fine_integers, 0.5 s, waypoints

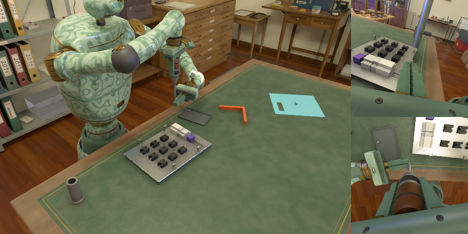R 438 51 276, 1 0 -100, 0 -100 0, 38. L 439 62 109, -8 -99 -14, -100 8 0, 2. Base. Camera 930 -903 775, -38 73 -57, 89 45 -1
43765,5091,27639,-31404,-24,-152,3770,43918,6196,10881,12449,-13527,10823,173,0,0,0

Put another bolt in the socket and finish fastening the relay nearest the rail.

43748,5091,27749,-31403,-25,-160,2768,43902,5905,12838,10924,-11926,11833,0,0,0,0
